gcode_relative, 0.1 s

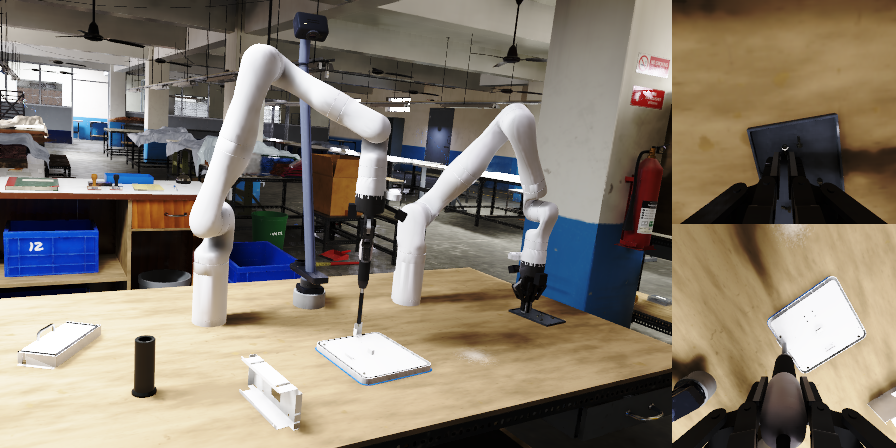R 310 -4 247, 0 0 -100, 87 -50 0, 34. L 271 654 32, 0 -1 -100, 8 100 -1, 8. Camera 1456 -725 551, -86 47 -18, 47 88 8

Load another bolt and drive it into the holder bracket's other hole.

T1 G91 G1 X0.0 Y-0.1 Z-1.1 A0.0 B0.0 C0.0 S0.0
T2 G91 G1 X0.1 Y-0.2 Z-1.5 A0.0 B0.1 C-0.2 S9.0
